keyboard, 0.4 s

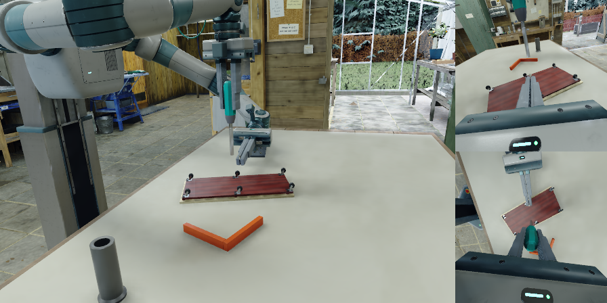R -1 141 855, -1 100 0, 81 0 -58, 28. L 24 325 927, -32 25 -91, -94 1 33, 2. Base. Camera 1156, -2 30 95, 100 5 0

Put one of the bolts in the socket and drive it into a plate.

R> f13 w5 x28 L> a8 r1 s23 x2
